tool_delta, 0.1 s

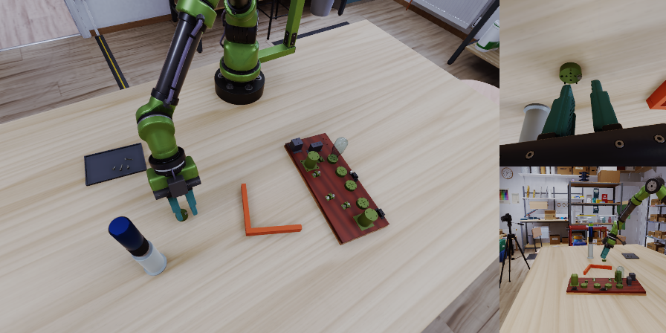R -109 549 246, 17 92 -36, 90 0 43, 24. Camera 588, 6 83 56, 100 -7 0

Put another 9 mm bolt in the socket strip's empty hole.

R502500503501498502500
